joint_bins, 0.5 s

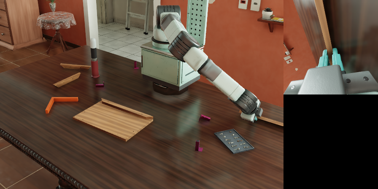R joints -42 91 53 72 -18 56 -20, 26 492 22, -74 -6 -67, 67 5 -74, 13. Camera 1365 983 815, -67 -58 -46, -65 76 0

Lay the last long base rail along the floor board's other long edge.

122 112 119 144 121 110 142 79
